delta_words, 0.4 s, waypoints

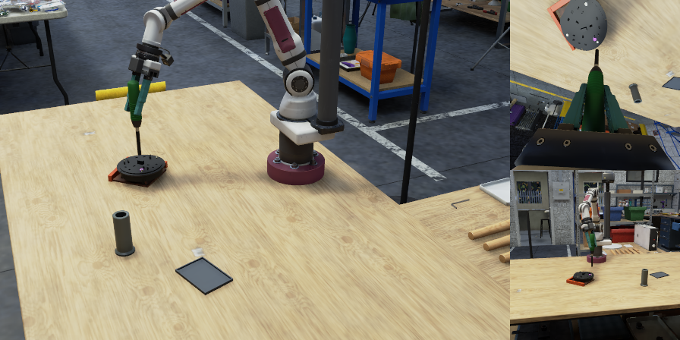R -331 607 1568, -29 91 -31, 74 2 -67, 30. Camera 1605, 0 45 89, 100 1 0

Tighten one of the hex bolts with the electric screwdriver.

R down 28 away 6 tipaway 0 close 30
